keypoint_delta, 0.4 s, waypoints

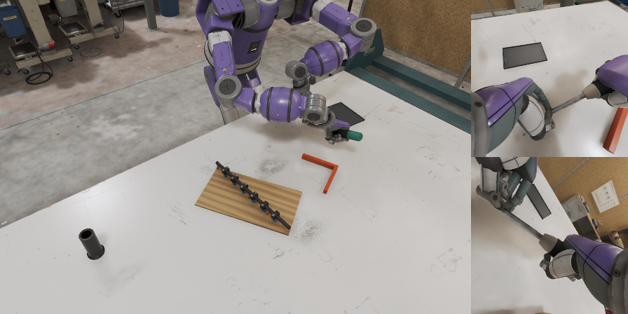R 376 798 886, 22 93 -29, 80 0 60, 0, tips 35 64 103, 20 38 67, 6 36 67, -10 35 60. L 291 797 1006, -14 78 -61, -78 -47 -42, 0, tips 17 -41 106, 19 -54 108, 7 -45 63, -10 -43 56. Base. Camera 1596, 0 69 72, 100 -1 0

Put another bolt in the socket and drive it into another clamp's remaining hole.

R499502504499498496499498496t499501499i501509489m500508493r499510493 L502497496501500499501500499t502495497i501506497m500500501r500500502 B500499500
